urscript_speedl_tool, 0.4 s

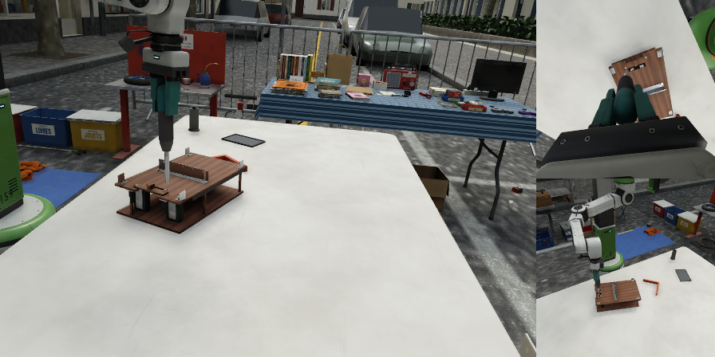R -211 222 958, -2 100 -3, -81 0 59, 32. Base. Camera 1266, 2 36 93, 100 -7 0

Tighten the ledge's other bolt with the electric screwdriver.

speedl(in_tool([0.025, 0.004, 0.008, 0.00, 0.00, 0.00]), a=5)
rq_move(255)
set_base([0.000, 0.000, 0.000])
